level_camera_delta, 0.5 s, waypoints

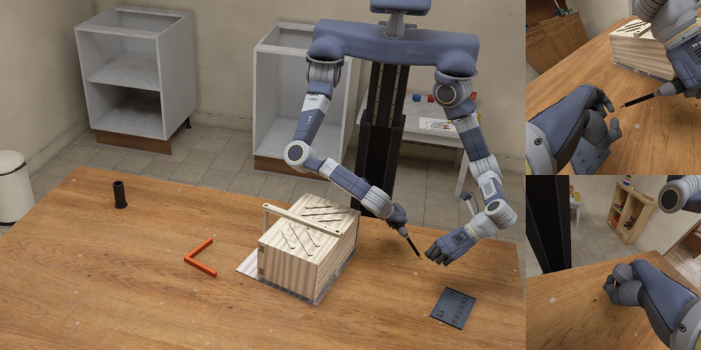R 436 1148 1514, -8 95 30, 90 -6 44, 0, tips 35 64 103, 20 37 68, 5 36 68, -9 33 64, -22 31 61. L 543 1117 1318, -23 91 34, 86 4 50, 4, tips 18 -33 106, 18 -61 108, 7 -44 74, -10 -41 67, -21 -39 59. Base. Camera 1230, 1 53 85, 100 -2 0

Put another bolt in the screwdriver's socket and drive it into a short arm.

R516411449519566489500t499501499i501508491m500508491r499510489l500511486 L501447498501501500500t500500500i500500500m500500500r500500500l500500500 B500500500
